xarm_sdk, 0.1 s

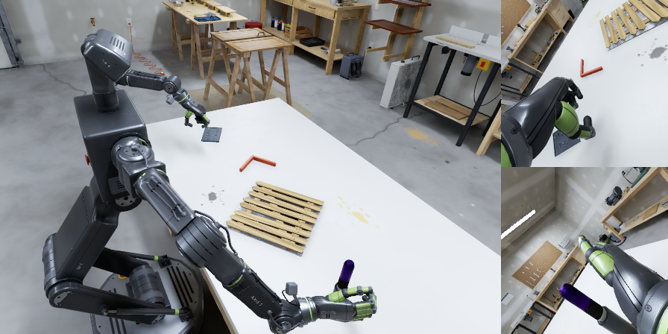R 465 -689 200, 94 34 7, 33 -94 12, 0, tips 65 95 79, 23 80 105, 5 84 111, -13 78 106, -31 68 91. L 401 290 172, 0 0 -100, -82 57 0, 25, tips 17 -19 106, 17 -75 108, 6 -44 75, -10 -40 66, -21 -39 60. Base. Camera -55 -1000 942, 41 70 -59, 88 -48 4
right.set_servo_cartesian([465.1, -689.0, 199.5, 60.3, -82.3, 139.6])
right.set_gripper_position(0)
right.move_thumb(64.7, 95.2, 79.5)
right.move_index(22.6, 80.2, 104.6)
right.move_middle(5.1, 83.8, 111.1)
right.move_ring(-13.0, 78.2, 105.6)
right.move_little(-31.5, 68.5, 91.1)
left.set_servo_cartesian([401.1, 289.6, 172.0, 179.9, 0.0, -125.0])
left.set_gripper_position(223)
left.move_thumb(16.8, -19.1, 106.2)
left.move_index(16.5, -74.7, 107.9)
left.move_middle(6.3, -43.8, 74.5)
left.move_ring(-9.6, -40.5, 66.4)
left.move_little(-21.3, -39.3, 59.9)
base.move(0.0, 0.0, 0.0)

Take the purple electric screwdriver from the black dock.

right.set_servo_cartesian([466.1, -688.3, 199.4, 60.4, -82.3, 139.4])
right.set_gripper_position(2)
right.move_thumb(64.7, 95.2, 79.4)
right.move_index(22.6, 80.3, 104.5)
right.move_middle(5.0, 83.4, 111.2)
right.move_ring(-13.0, 78.3, 105.6)
right.move_little(-32.0, 68.1, 91.2)
left.set_servo_cartesian([401.2, 289.6, 171.9, 179.9, 0.0, -125.0])
left.move_thumb(16.8, -18.9, 106.2)
left.move_index(16.4, -74.5, 108.2)
left.move_middle(6.3, -43.8, 75.0)
left.move_ring(-9.7, -40.5, 66.5)
left.move_little(-21.3, -39.3, 60.0)
base.move(0.0, -0.1, 0.0)
